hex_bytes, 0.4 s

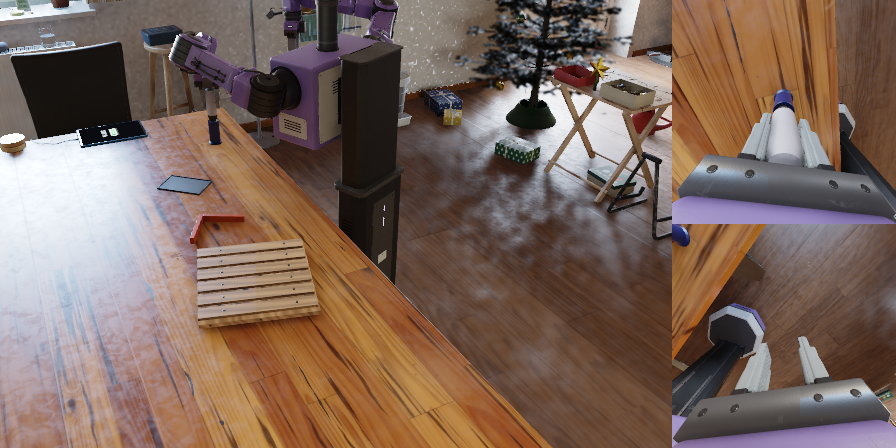R -158 715 2410, 0 100 -1, 15 1 99, 40. L -445 840 2207, 0 100 2, 100 -1 6, 37. Base. Camera 987, 0 52 86, 100 0 0

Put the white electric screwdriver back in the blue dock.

80080080080080080092A80B8068287FE811800B5E800800800
